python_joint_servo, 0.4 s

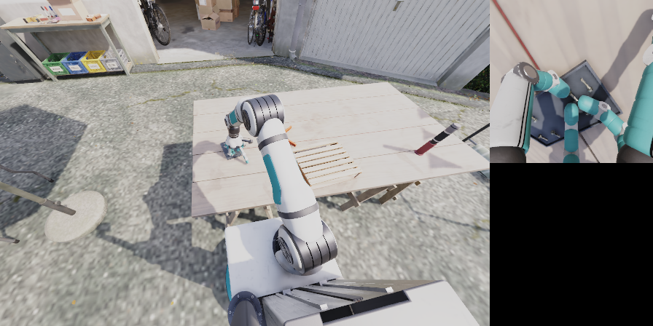R joints -10 54 81 0 45 -91, 672 111 766, -1 0 -100, -20 98 0, 18, tips 0 -17 133, 112 -36 129, 10 13 133, -10 14 133, -105 -35 136. Torso joints 637. Base. Head -11 55. Camera 14 174 1573, 57 -11 -82, -18 -98 0
arm.servo_j([-0.180, 0.945, 1.419, 0.000, 0.778, -1.591])
arm.gripper.move(0.018)
arm.move_thumb(0.000, -0.017, 0.133)
arm.move_index(0.112, -0.036, 0.129)
arm.move_middle(0.010, 0.013, 0.133)
arm.move_ring(-0.010, 0.014, 0.133)
arm.move_little(-0.105, -0.035, 0.136)
torso.move(0.637)
base.move(0.000, 0.000, 0.000)
head.move(-0.185, 0.954)

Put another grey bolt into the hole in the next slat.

arm.servo_j([-0.180, 0.958, 1.414, 0.000, 0.770, -1.590])
arm.gripper.move(0.015)
arm.move_thumb(0.000, -0.015, 0.133)
arm.move_index(0.112, -0.037, 0.129)
arm.move_middle(0.008, 0.011, 0.133)
arm.move_ring(-0.008, 0.011, 0.133)
arm.move_little(-0.112, -0.036, 0.129)
